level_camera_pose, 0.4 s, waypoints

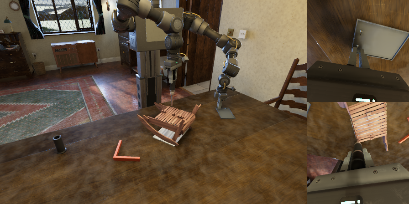R 104 352 931, 1 100 -1, -60 0 -80, 31. L 472 631 1104, 0 100 0, -7 0 -100, 9. Base. Camera 657, -1 47 88, 100 2 0
R526588483501600499440500420031 L618658526500600500493500400009 B500500500

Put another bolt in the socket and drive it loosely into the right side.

R526588483501600499440500420000 L618658526500600500493500400010
